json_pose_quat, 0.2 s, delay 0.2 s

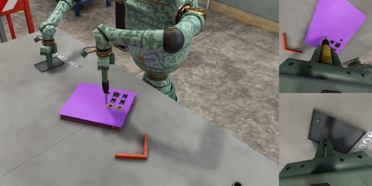R 472 -435 20, 16 10 -98, -84 -51 -19, 8. L 479 89 211, -1 1 -100, -69 -72 0, 30. Base. Camera 1139 922 972, -57 -53 -63, -71 71 4
{"right": {"position": [0.472, -0.435, 0.020], "rotation": [0.084, -0.869, 0.486, -0.047], "gripper": 0.008}, "left": {"position": [0.479, 0.089, 0.211], "rotation": [0.004, -0.927, 0.374, 0.005], "gripper": 0.030}, "base": [0.000, 0.000, 0.000]}

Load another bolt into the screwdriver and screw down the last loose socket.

{"right": {"position": [0.472, -0.436, 0.018], "gripper": 0.009}, "left": {"position": [0.479, 0.089, 0.212], "gripper": 0.020}}
